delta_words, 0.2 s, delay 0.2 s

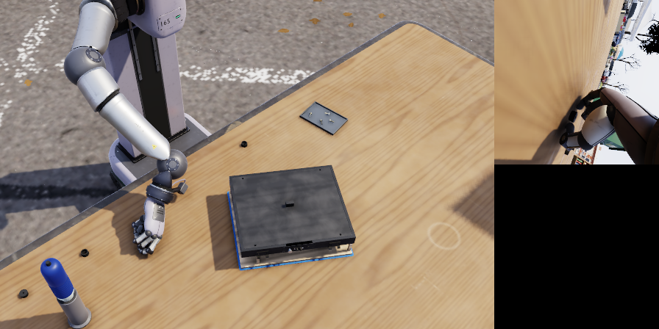R -246 1025 623, -71 67 -23, 33 3 -94, 18, tips 14 18 91, 14 61 91, 6 36 62, -8 34 55. Base. Camera 1788, 1 77 64, 100 -1 0

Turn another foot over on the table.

R right 0 tipaway 0 close 9t501505499i501492500m500500500r500500500
